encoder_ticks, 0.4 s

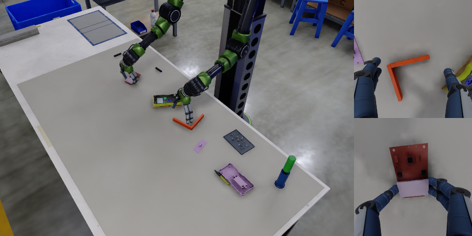R joints -3 30 36 -44 -67 -88, 592 -265 778, -11 -3 -99, -31 95 0, 56, tips 0 -36 145, 12 37 147, -12 37 146. L joints 10 8 79 40 -87 73, 544 234 841, 18 3 -98, -1 -100 -3, 126, tips 0 75 146, 12 -74 147, -12 -74 146. Torso joints 743. Base. Camera 1230 1131 1995, -41 -56 -73, -81 59 0
2009,2386,2452,1543,1283,1045,56,0,-36,145,12,37,147,-12,37,146,2166,2141,2945,2498,1064,2879,126,0,75,146,12,-74,147,-12,-74,146,743,0,0,2048

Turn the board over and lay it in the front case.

2010,2367,2511,1554,1256,1015,41,0,-27,143,12,27,146,-12,30,145,2167,2107,2983,2522,1068,2836,108,0,63,146,12,-61,147,-12,-61,146,743,0,0,2048
